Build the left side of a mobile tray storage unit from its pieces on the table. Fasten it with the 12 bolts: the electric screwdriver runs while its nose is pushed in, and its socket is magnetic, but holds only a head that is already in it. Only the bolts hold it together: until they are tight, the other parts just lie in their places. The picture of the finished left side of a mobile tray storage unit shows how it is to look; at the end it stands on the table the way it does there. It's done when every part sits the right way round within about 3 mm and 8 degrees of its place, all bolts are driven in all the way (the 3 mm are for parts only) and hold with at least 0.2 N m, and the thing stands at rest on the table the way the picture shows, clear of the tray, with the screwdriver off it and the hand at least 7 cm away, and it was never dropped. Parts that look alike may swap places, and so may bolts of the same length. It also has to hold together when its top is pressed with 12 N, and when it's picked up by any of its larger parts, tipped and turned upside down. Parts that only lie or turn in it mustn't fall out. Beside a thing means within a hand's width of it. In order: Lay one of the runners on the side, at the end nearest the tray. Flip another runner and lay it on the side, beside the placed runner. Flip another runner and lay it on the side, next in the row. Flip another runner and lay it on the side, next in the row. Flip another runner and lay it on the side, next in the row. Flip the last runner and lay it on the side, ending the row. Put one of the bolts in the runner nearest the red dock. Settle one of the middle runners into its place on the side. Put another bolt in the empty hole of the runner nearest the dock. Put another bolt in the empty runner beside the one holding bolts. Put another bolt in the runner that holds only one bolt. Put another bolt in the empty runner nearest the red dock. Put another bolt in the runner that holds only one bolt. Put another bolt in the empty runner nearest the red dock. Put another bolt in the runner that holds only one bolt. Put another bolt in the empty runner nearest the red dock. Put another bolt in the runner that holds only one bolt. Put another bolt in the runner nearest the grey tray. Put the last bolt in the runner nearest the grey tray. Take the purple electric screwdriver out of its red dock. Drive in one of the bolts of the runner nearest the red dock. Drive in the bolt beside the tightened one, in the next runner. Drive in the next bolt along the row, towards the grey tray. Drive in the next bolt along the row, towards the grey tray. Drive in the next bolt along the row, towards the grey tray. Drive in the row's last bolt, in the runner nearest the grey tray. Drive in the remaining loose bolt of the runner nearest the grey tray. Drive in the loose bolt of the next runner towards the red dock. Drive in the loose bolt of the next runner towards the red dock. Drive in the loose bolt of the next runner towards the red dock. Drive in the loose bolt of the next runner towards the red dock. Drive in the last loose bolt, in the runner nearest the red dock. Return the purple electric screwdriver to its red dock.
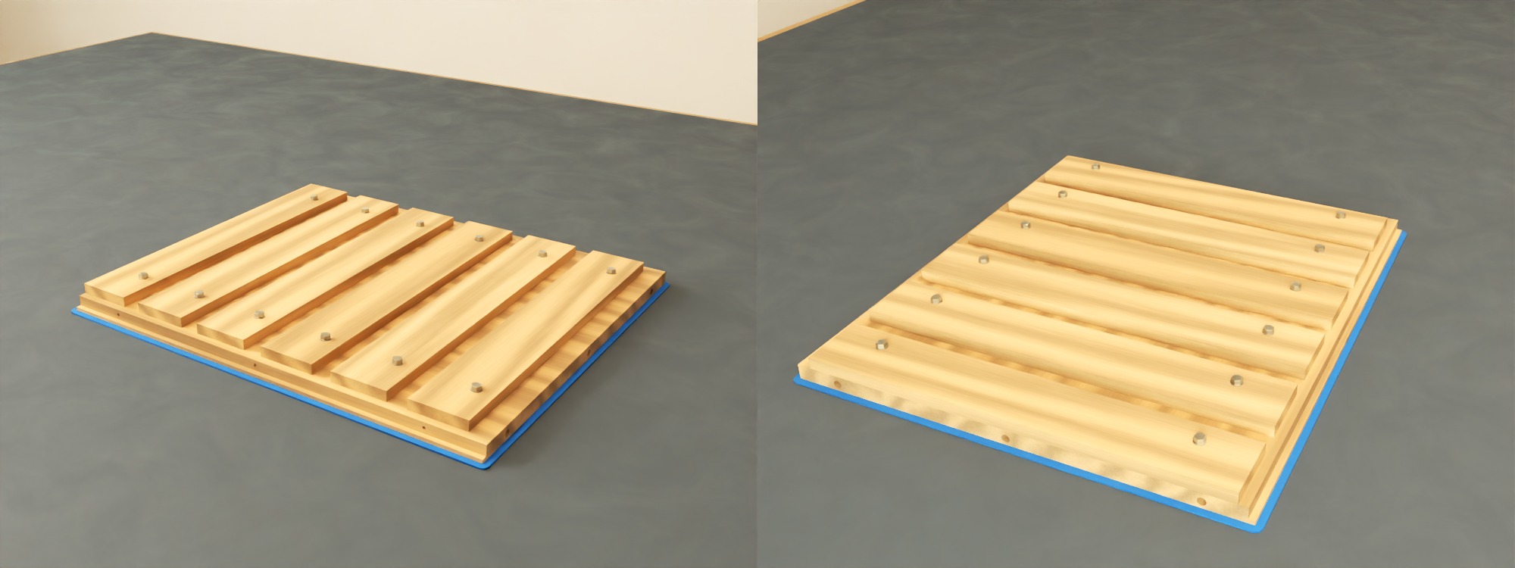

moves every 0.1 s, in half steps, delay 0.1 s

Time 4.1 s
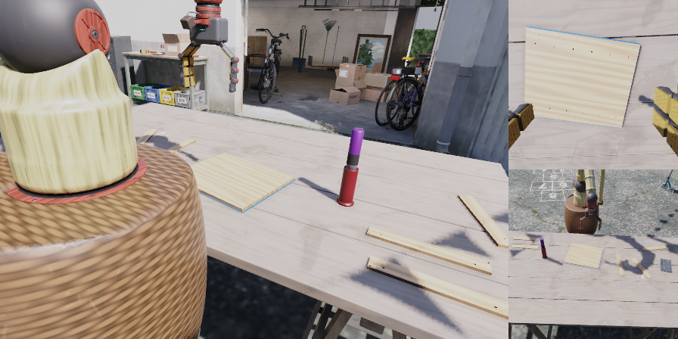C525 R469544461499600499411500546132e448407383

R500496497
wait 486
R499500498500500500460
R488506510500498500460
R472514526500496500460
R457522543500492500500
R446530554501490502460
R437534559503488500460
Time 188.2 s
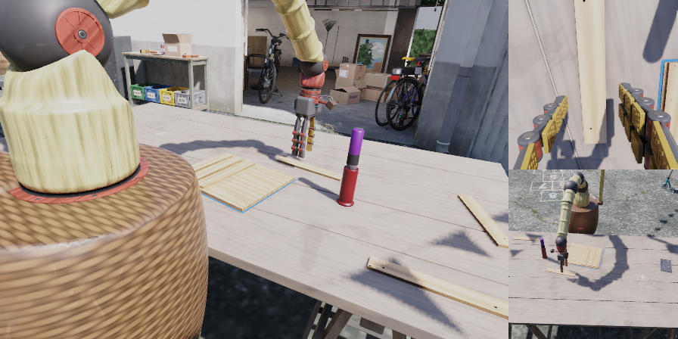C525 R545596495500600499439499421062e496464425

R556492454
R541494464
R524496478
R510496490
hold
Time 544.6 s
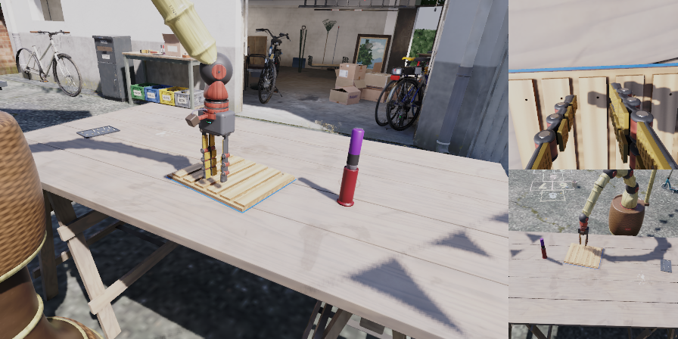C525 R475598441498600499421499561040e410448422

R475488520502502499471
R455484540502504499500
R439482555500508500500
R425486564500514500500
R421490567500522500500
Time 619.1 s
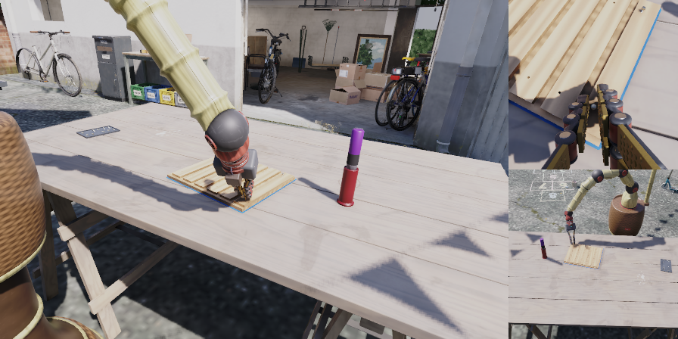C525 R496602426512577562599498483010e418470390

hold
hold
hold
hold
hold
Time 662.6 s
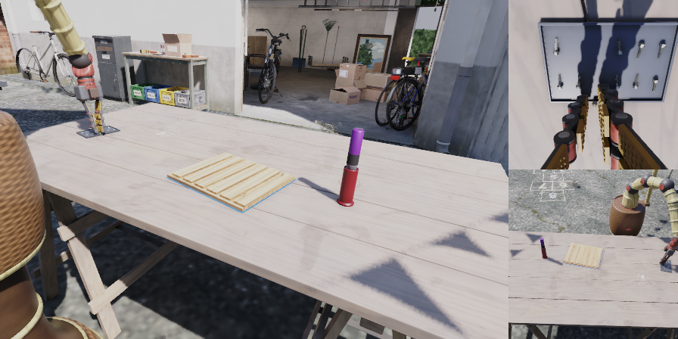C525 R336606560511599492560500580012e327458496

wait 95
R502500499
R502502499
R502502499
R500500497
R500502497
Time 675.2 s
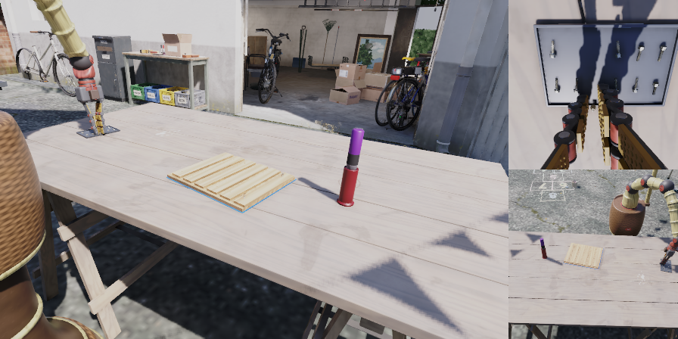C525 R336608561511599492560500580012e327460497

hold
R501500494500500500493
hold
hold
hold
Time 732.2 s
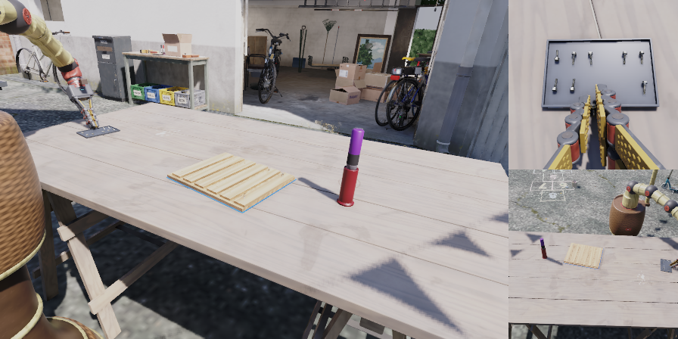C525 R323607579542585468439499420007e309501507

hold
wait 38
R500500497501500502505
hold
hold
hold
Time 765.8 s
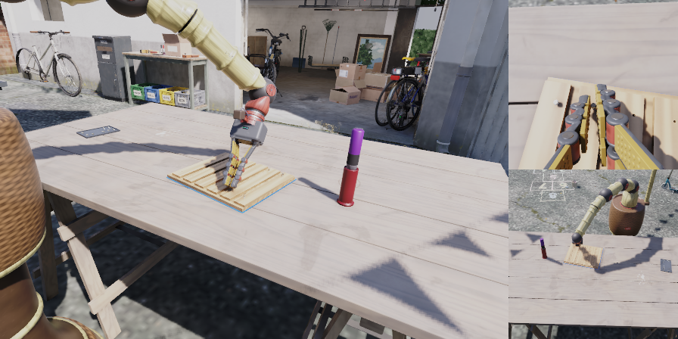C525 R486601437471578445411499545006e426487440

hold
R496498498
hold
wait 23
R494498499
hold
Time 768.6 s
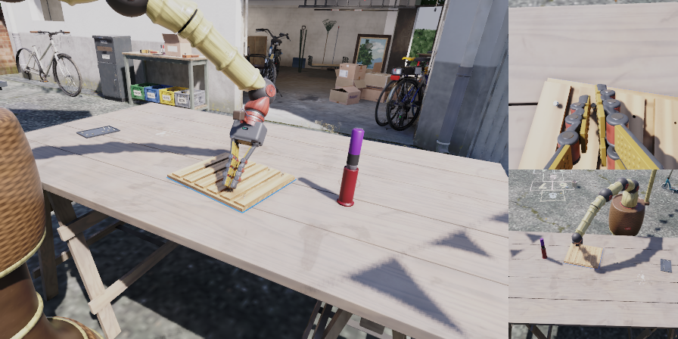C525 R486601436471578445411499545006e426487440

R497498500
R497498500
R497500500
R497500500
R497500500
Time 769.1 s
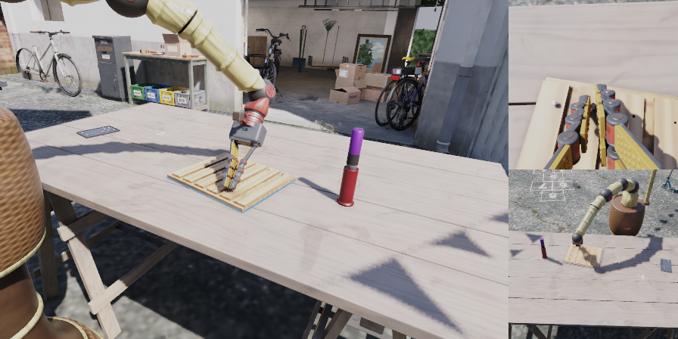C525 R486602437471578445411499545006e426487440

R499500498
hold
R497496500
hold
hold
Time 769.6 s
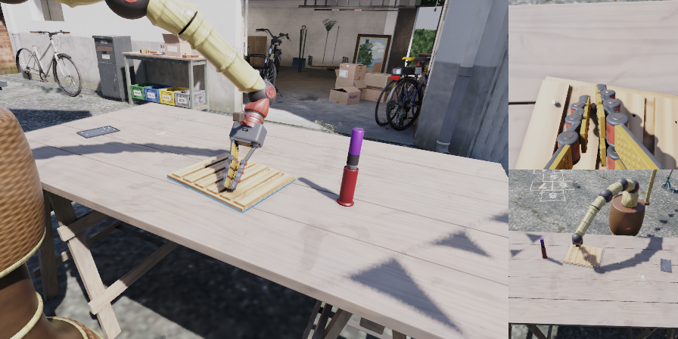C525 R486603437471578445411499545006e426488440

hold
hold
hold
hold
hold
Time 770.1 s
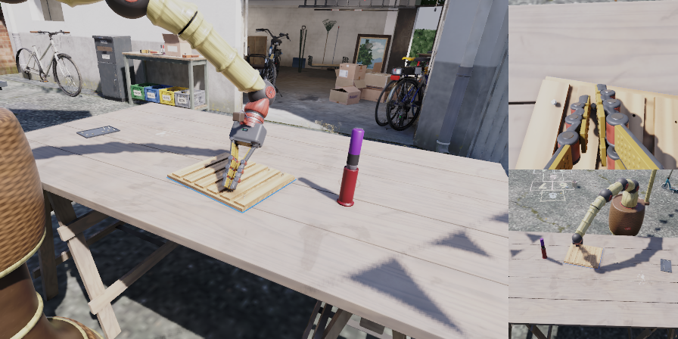C525 R486603437471578445411499545006e426488440

hold
hold
hold
hold
hold
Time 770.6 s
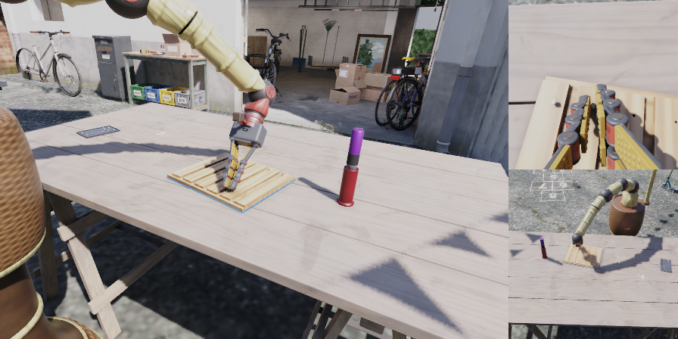C525 R486603437471578445411499545006e426488440

hold
hold
hold
hold
hold
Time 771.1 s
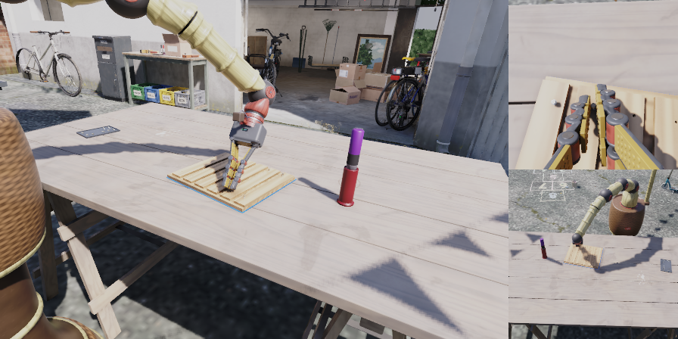C525 R486603437471578445411499545006e426488440

hold
hold
hold
hold
hold
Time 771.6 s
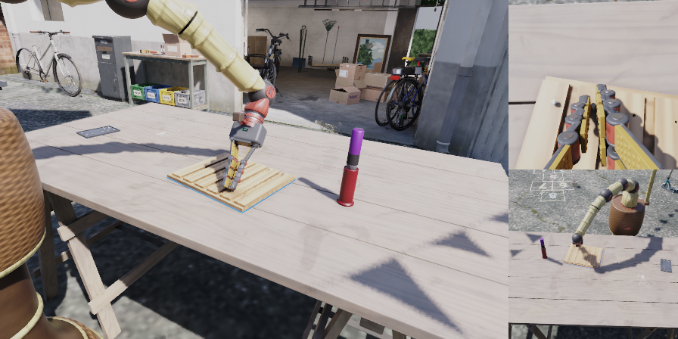C525 R486603437471578445411499545006e426488440

hold
R496496498500500500514
R497496497499500498504
hold
hold
hold
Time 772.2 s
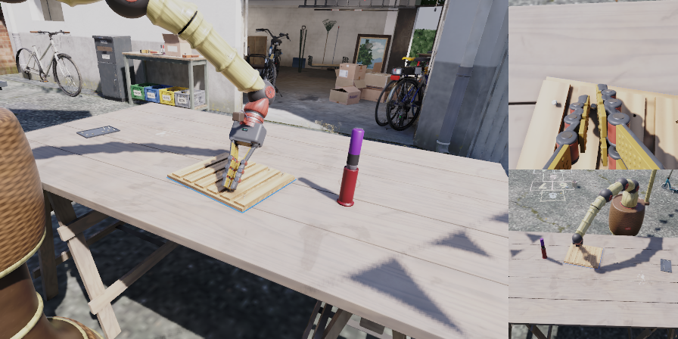C525 R486602437472578444411500545011e426487440

hold
hold
hold
hold
hold
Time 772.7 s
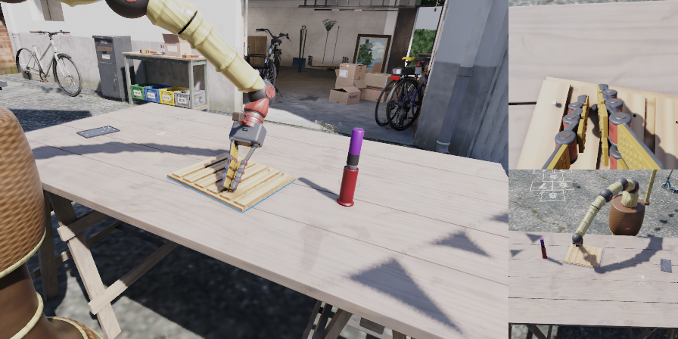C525 R486602437472578444411499545010e426487440

hold
hold
hold
hold
hold
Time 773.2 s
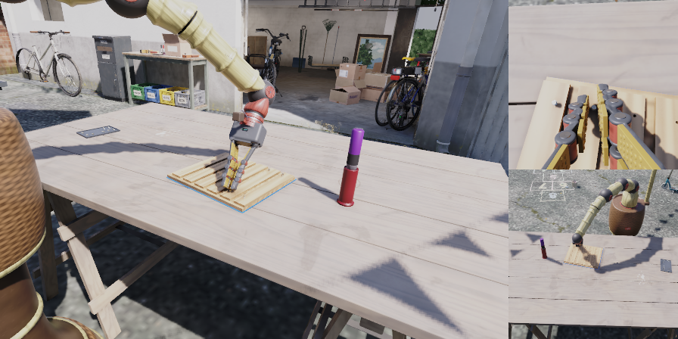C525 R486602437472578444411499545010e426487440

hold
hold
hold
hold
hold
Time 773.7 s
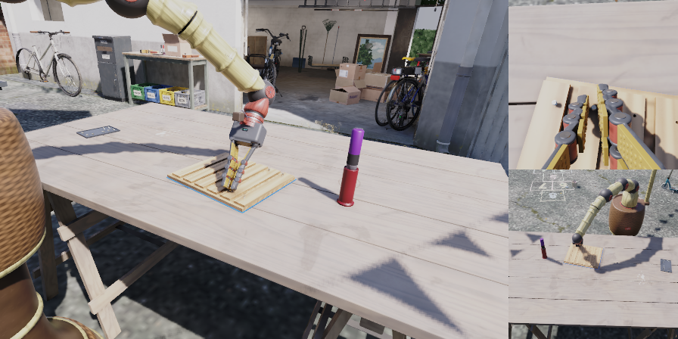C525 R486602437472578444411499545010e426487440

hold
hold
hold
hold
hold
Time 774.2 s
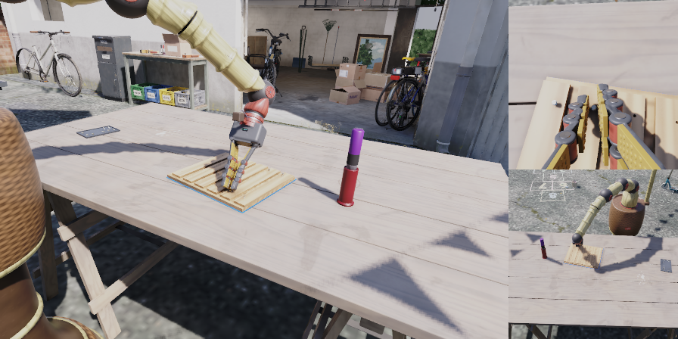C525 R486602437472578444411499545010e426487440

hold
hold
hold
hold
hold
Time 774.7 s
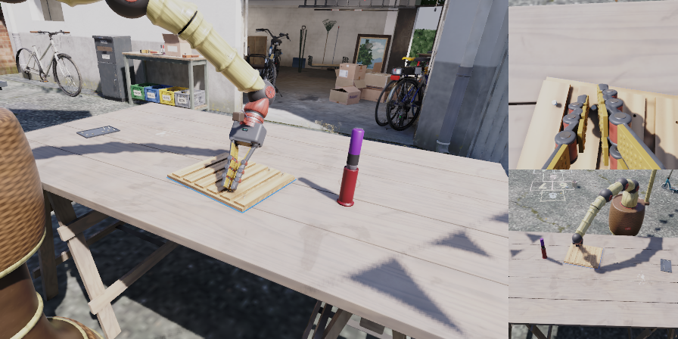C525 R486602437472578444411499545010e426487440

hold
hold
hold
hold
hold
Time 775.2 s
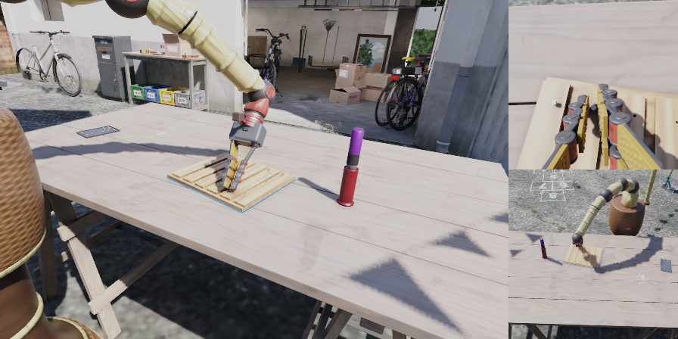C525 R486602437472578444411499545010e426487440

hold
hold
hold
hold
hold
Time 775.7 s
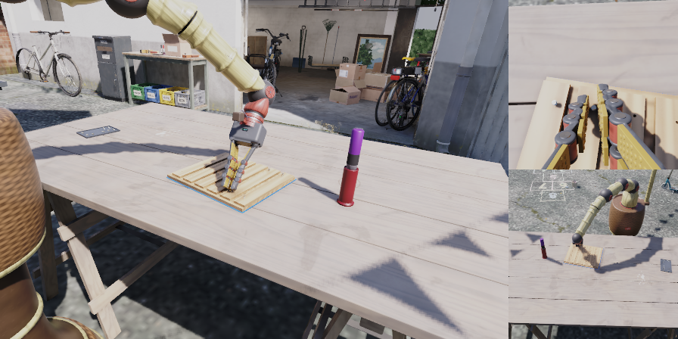C525 R486602437472578444411499545010e426487440

hold
hold
hold
hold
hold
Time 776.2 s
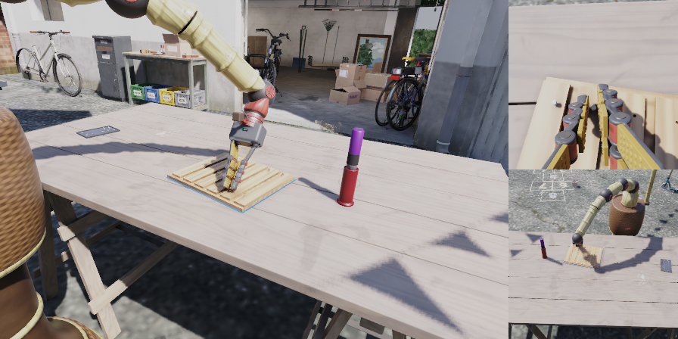C525 R486602437472578444411499545010e426487440

hold
hold
hold
hold
hold
hold
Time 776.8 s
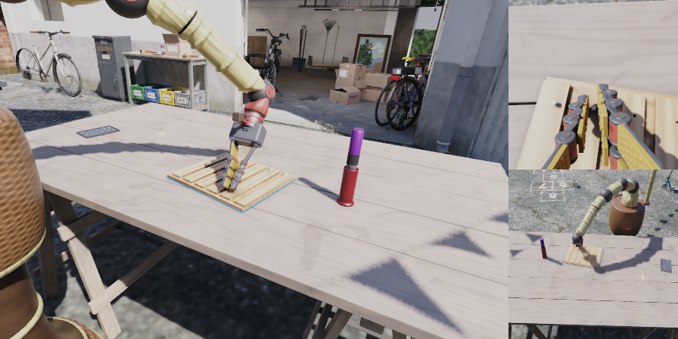C525 R486602437472578444411499545010e426487440

hold
hold
hold
hold
hold
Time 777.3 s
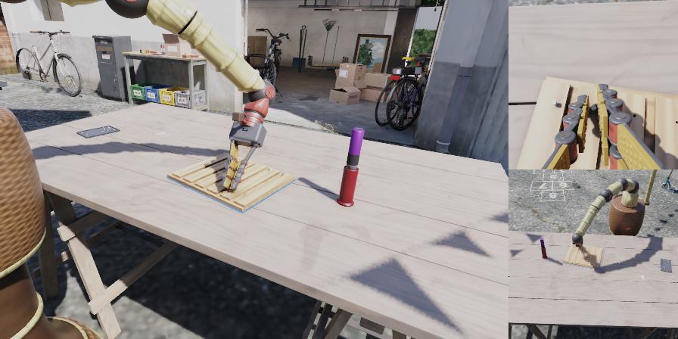C525 R486602437472578444411499545010e426487440

hold
hold
hold
hold
hold
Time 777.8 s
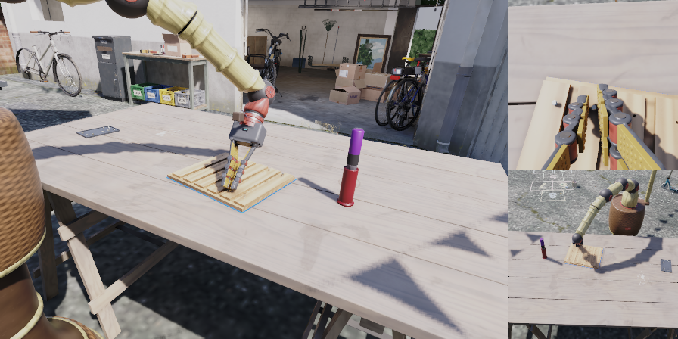C525 R486602437472578444411499545010e426487440

hold
hold
hold
hold
hold
hold
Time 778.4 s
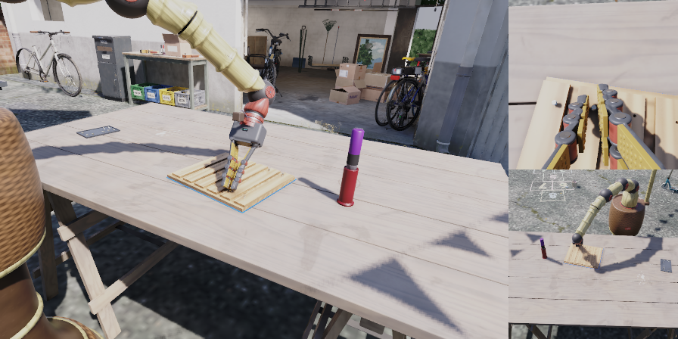C525 R486602437472578444411499545010e426487440

hold
hold
hold
hold
hold
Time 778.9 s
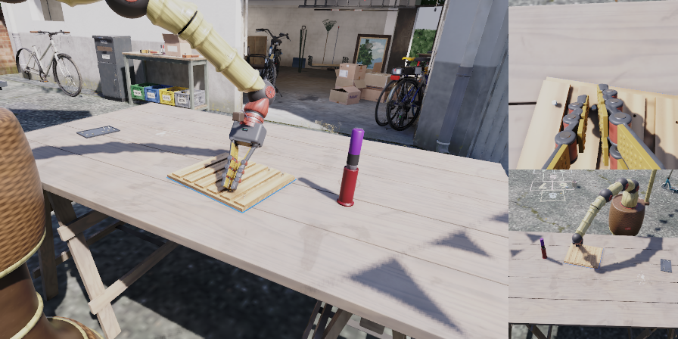C525 R486602437472578444411499545010e426487440

hold
hold
hold
hold
hold
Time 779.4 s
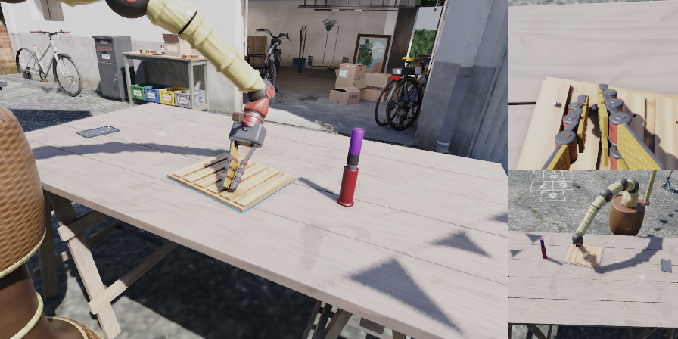C525 R486602437472578444411499545010e426487440

hold
hold
hold
hold
hold
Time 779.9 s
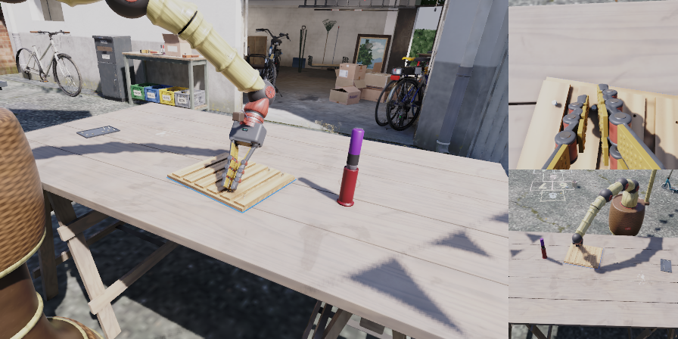C525 R486602437472578444411499545010e426487440

hold
hold
hold
hold
hold
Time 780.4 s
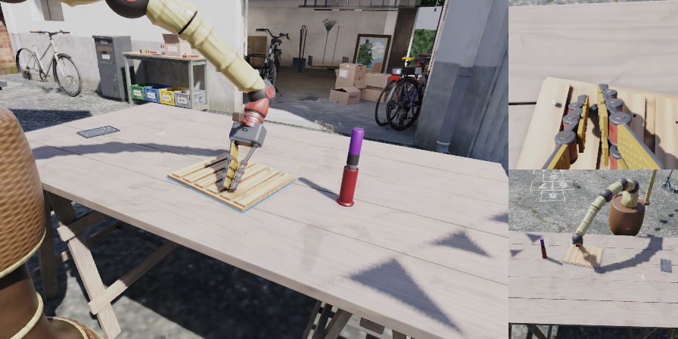C525 R486602437472578444411499545010e426487440

hold
hold
hold
hold
hold
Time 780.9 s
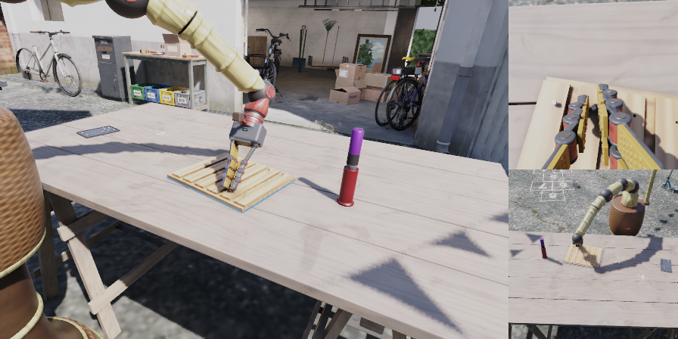C525 R486602437472578444411499545010e426487440

hold
hold
hold
hold
hold
hold
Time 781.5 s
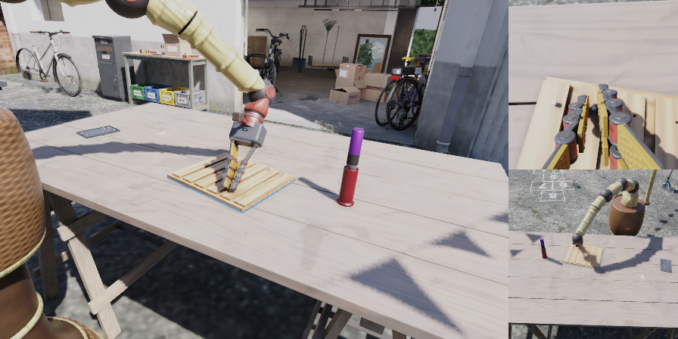C525 R486602437472578444411499545010e426487440

hold
hold
hold
hold
R496496498
R494486499
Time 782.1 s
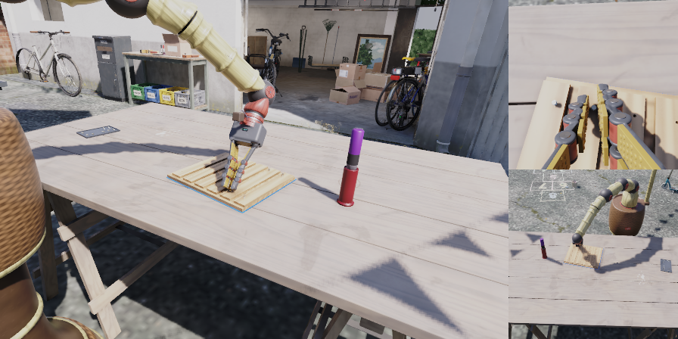C525 R486602437472578444411499545010e426487440

R490472503
R472458520
R449454536502498499500
R428462551504494499500
R417474560506488501500
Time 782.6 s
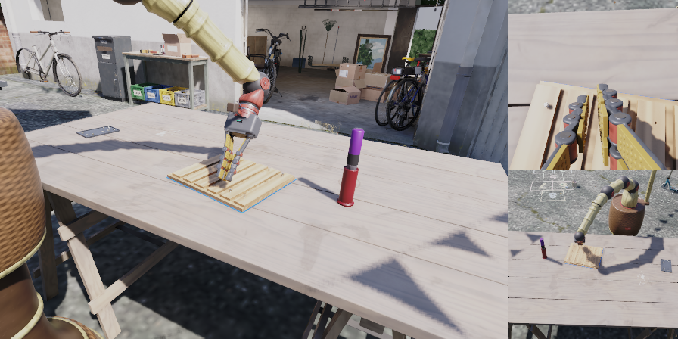C525 R481596440473578444410500544010e422478442

R411486562507484499500
R413492564509482498500
R415496564509480498500
R418500567510480500500
R419502566510480500500
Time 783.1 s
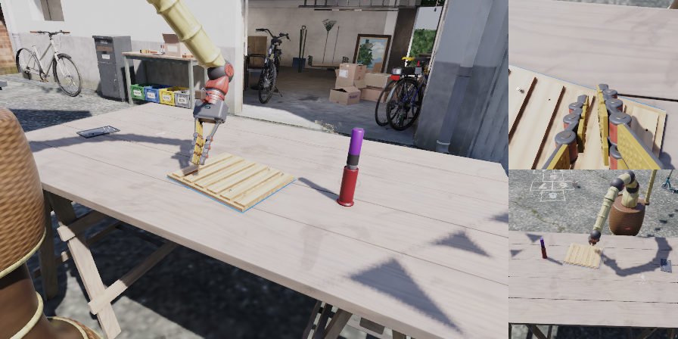C525 R459593457483582446405499530010e408462452

R419500566511480501500
R415498567511478501500
R414500568511478501500
R412500567510480502500
R415498564510480502500
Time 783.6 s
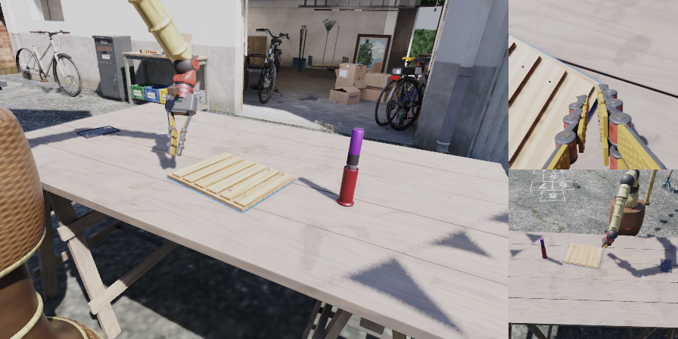C525 R439594473493587450401498512010e392453461

R417498563510480502500
R414500562511480501500
R414500562511478504500
R414498560511478504500
R414498560511478504500
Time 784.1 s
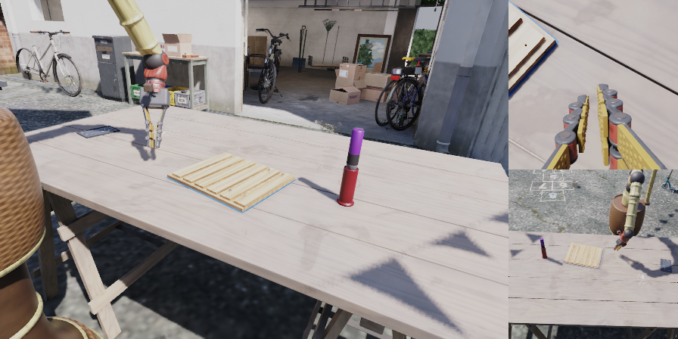C525 R414595492502591458401497490010e377448469

R413498561511480504500
R415496564509480505500
R418496564509478505500
R417498566511478507500
R415498567511478507500
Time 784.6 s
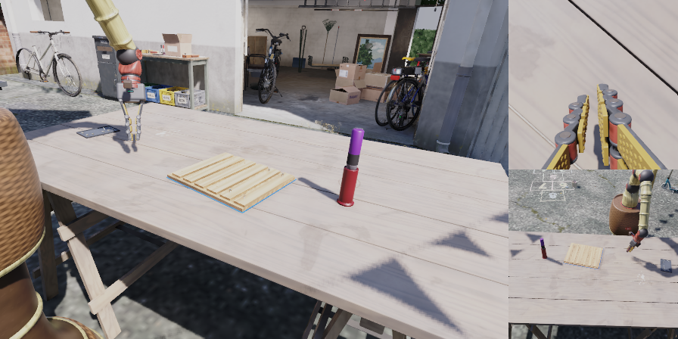C525 R392595509507594466405496470010e362445475

R417498566508478506500
R421498565508478506500
R424500565509480508500
R421500565509480508500
R418498564509478508500
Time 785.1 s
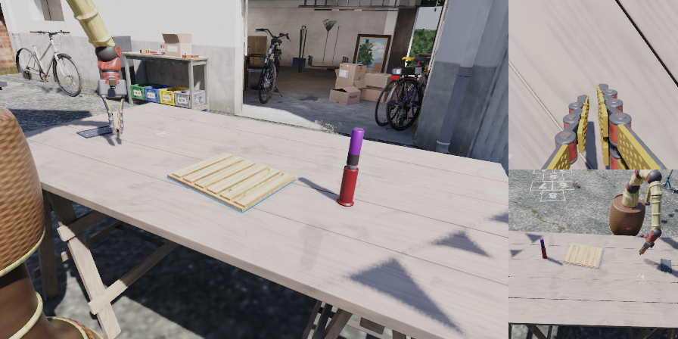C525 R370595527508596475413494451010e348446480

R418494564509478508500
R417496563509478508500
R417498563508478509500
R416506561508480509500
R419512561506484508500
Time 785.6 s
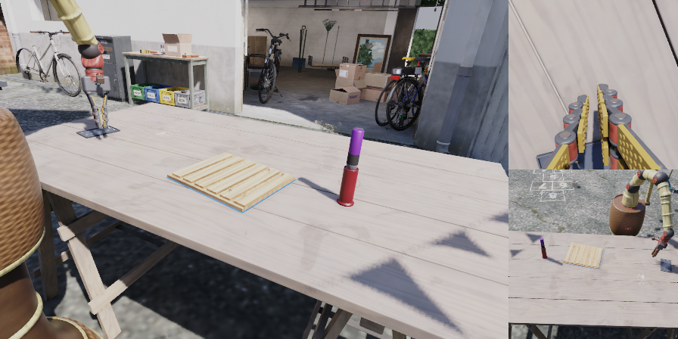C525 R347595544506598483425493434010e336449486

R429524555504490505500
R445532543503494503500
R469536525
R489530512
R500516500
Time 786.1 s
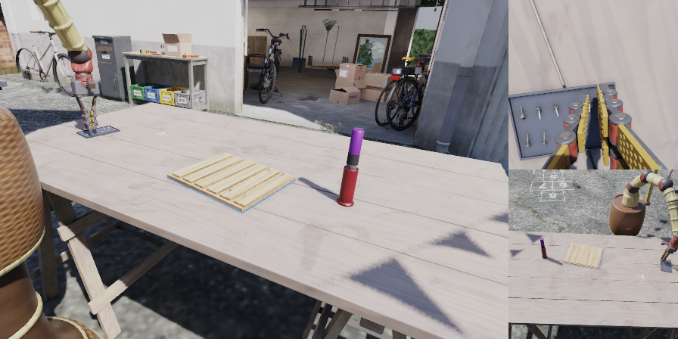C525 R331602557505599485432492427010e327459493

hold
R502496499
hold
hold
hold
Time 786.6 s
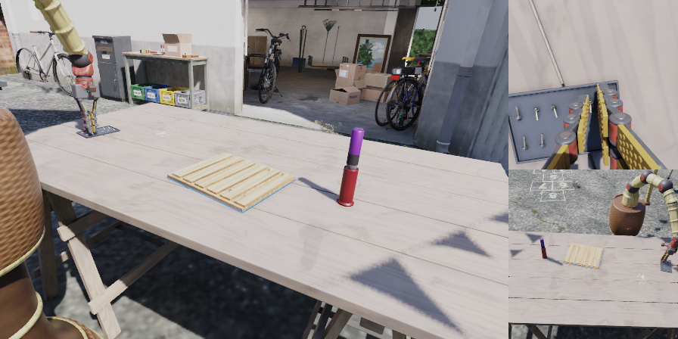C525 R330606558504599486431493428010e327461494

hold
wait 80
R503496497
R505498496
R506500498
R506502498
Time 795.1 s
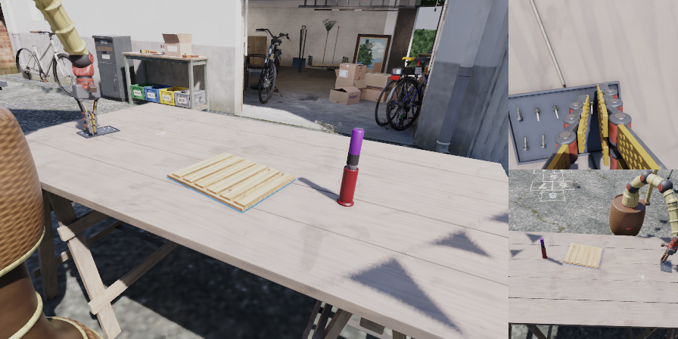C525 R331606558504599486431493428010e328461494

R504502499
R504502499
R504502499
R503502500
R502502499
